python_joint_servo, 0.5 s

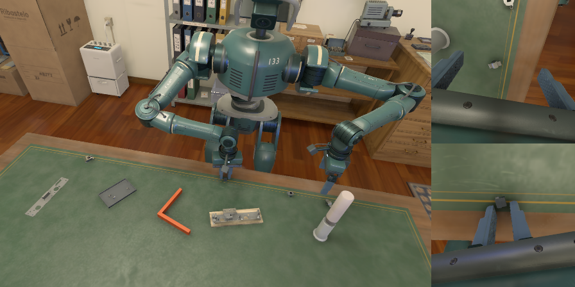R joints 66 26 -94 113 -116 86 74, 337 -49 13, 0 1 -100, 25 -97 -1, 22. L joints 92 71 -99 122 -93 84 -44, 370 298 130, -1 0 -100, -100 9 1, 110. Torso joints 356. Base. Camera 999 -20 796, -73 -9 -68, -17 98 6
right.servo_j([1.145, 0.460, -1.633, 1.975, -2.018, 1.494, 1.294])
right.gripper.move(0.022)
left.servo_j([1.607, 1.246, -1.728, 2.130, -1.622, 1.463, -0.776])
left.gripper.move(0.110)
torso.move(0.356)
base.move(0.000, 0.000, 0.000)

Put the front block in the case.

right.servo_j([1.145, 0.459, -1.634, 1.977, -2.023, 1.496, 1.298])
right.gripper.move(0.000)
